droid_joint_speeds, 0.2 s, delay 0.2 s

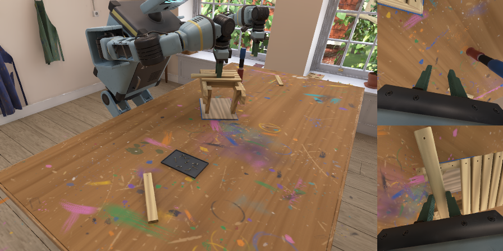R joints 129 17 -80 82 -76 98 28, 528 -30 228, -9 14 -99, -63 76 17, 27. L joints 140 62 -93 92 99 -103 -112, 521 399 236, 1 0 -100, -59 81 0, 38. Torso joints 343. Base. Camera 1023 -962 563, -50 71 -50, 81 58 2

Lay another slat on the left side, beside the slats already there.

[-0.08, -0.37, -0.07, -0.41, -0.09, -0.11, -0.01, 1.00, 0.00, 0.00, 0.00, -0.01, 0.00, 0.00, 0.00, 0.65, -0.002, 0.000, 0.000, 0.00]
